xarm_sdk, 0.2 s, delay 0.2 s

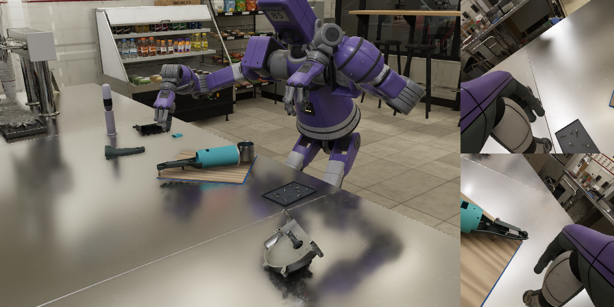R 543 -311 121, 13 1 -99, 87 49 12, 16, tips 15 25 125, 15 69 125, 6 44 74, -10 40 66. L 510 229 261, 0 0 -100, -98 17 0, 32, tips 15 -23 124, 24 -70 126, 7 -70 125, -10 -40 66. Base. Camera 1563 852 572, -72 -60 -34, -64 77 -2
right.set_servo_cartesian([543.5, -310.7, 120.8, 172.9, 3.0, 118.9])
right.set_gripper_position(141)
right.move_thumb(15.3, 25.2, 124.5)
right.move_index(15.1, 68.5, 125.1)
right.move_middle(6.5, 43.6, 74.3)
right.move_ring(-10.0, 40.4, 65.9)
left.set_servo_cartesian([510.1, 229.1, 260.5, -180.0, -0.3, -100.0])
left.set_gripper_position(283)
left.move_thumb(15.2, -23.4, 124.4)
left.move_index(23.7, -70.5, 125.8)
left.move_middle(6.7, -70.2, 125.3)
left.move_ring(-9.8, -40.0, 65.9)
base.move(0.0, 0.0, 0.0)

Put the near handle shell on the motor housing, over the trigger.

right.set_servo_cartesian([543.5, -310.8, 120.8, 172.9, 3.0, 118.9])
right.move_thumb(15.4, 24.9, 124.2)
right.move_index(14.9, 68.2, 125.1)
right.move_middle(6.4, 43.7, 74.5)
right.move_ring(-10.0, 40.4, 65.3)
left.set_servo_cartesian([510.1, 229.0, 260.6, -180.0, -0.3, -100.0])
left.set_gripper_position(281)
left.move_thumb(15.3, -23.5, 124.4)
left.move_middle(6.6, -69.7, 125.4)
left.move_ring(-9.9, -40.6, 65.5)
base.move(-20.3, -69.1, 0.0)
